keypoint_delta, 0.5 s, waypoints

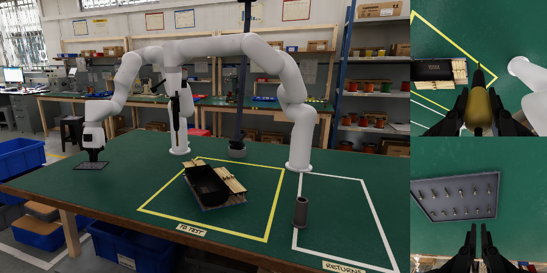R -566 466 1158, -4 97 -25, 98 -1 -17, 8. L -141 212 1140, 0 100 1, -30 0 96, 35. Camera 530, -1 30 95, 100 2 0

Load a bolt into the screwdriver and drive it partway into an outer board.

R498506498496501502504501500 L500499500510500467490499533
